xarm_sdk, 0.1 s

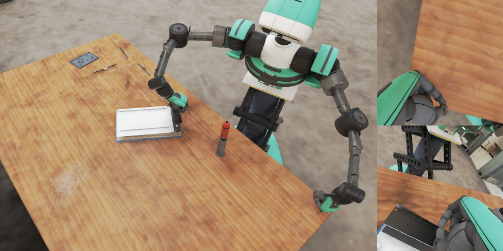R 451 -325 83, 0 1 -100, -58 81 0, 0, tips 17 40 106, 19 52 108, 6 44 64, -10 42 57, -21 41 52. L 539 387 48, -70 -44 -56, -47 -30 83, 0, tips 15 -41 124, 16 -53 125, 6 -44 70, -10 -41 62, -21 -40 57. Base. Camera 1365 166 1115, -61 -29 -74, -48 87 6
right.set_servo_cartesian([451.1, -325.1, 83.5, 179.8, 0.3, -144.4])
right.set_gripper_position(0)
right.move_thumb(17.4, 40.0, 106.1)
right.move_index(19.1, 52.0, 108.2)
right.move_middle(6.4, 44.5, 64.2)
right.move_ring(-9.8, 42.1, 57.4)
right.move_little(-21.2, 41.0, 52.4)
left.set_servo_cartesian([539.0, 387.2, 48.2, 123.9, -0.1, -57.7])
left.set_gripper_position(0)
left.move_thumb(15.2, -41.0, 123.9)
left.move_index(16.4, -53.4, 125.0)
left.move_middle(6.4, -43.6, 69.8)
left.move_ring(-9.9, -41.1, 62.4)
left.move_little(-21.4, -39.8, 56.6)
base.move(0.0, 0.0, 0.0)

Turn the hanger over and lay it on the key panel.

right.set_servo_cartesian([451.5, -324.6, 76.6, 179.6, 0.1, -144.7])
right.move_thumb(18.1, 43.2, 104.2)
right.move_index(19.7, 48.1, 106.2)
right.move_middle(6.4, 43.8, 64.8)
right.move_ring(-10.7, 41.9, 57.3)
right.move_little(-20.2, 40.2, 53.2)
left.set_servo_cartesian([539.0, 387.2, 48.2, 124.0, -0.1, -57.7])
left.move_thumb(15.6, -42.2, 123.2)
left.move_index(16.3, -51.2, 124.3)
left.move_middle(6.4, -43.6, 69.9)
left.move_ring(-9.9, -41.0, 62.4)
left.move_little(-21.3, -39.8, 56.7)
